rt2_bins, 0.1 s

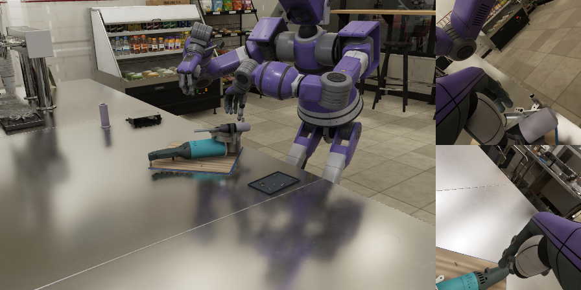R 510 -229 256, 0 1 -100, 98 17 0, 0, tips 13 55 119, 21 48 124, 2 48 123, -10 43 56. L 361 -143 158, -4 -14 -99, 54 83 -14, 46, tips 15 -17 124, 21 -77 126, 4 -77 125, -12 -78 121. Base. Camera 1527 751 572, -72 -61 -34, -64 77 -2

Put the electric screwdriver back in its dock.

0 128 128 128 128 128 128 255 128 128 128 128 128 128 128 128 128 128 128 128 128 127 119 128 128 128 138 128 128 128 128 128 128 128 128 128 128 128 128 128 128 128
